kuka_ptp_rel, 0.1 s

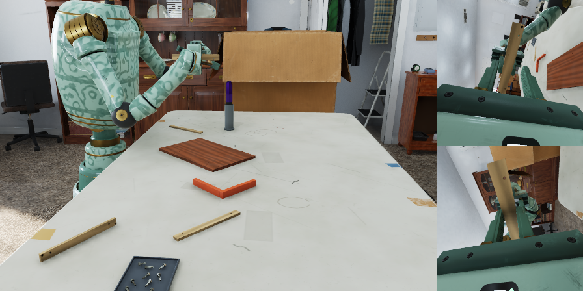R joints 29 10 -11 115 121 -91 -108, 427 -13 330, 0 100 -1, -1 -1 -100, 23. L joints 26 39 -20 124 135 -65 54, 385 67 331, -1 -100 1, -1 -1 -100, 41. Torso joints 315. Base. Camera 687 -1555 458, -11 95 -30, 99 12 -1

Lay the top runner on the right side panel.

R: PTP_REL {A1 -0.82, A2 0.70, A3 0.58, A4 1.37, A5 -2.68, A6 0.64, A7 0.88}
R: GRIP(0.2)
L: PTP_REL {A1 0.59, A2 0.80, A3 -0.09, A4 -0.21, A5 0.74, A6 -0.93, A7 0.16}
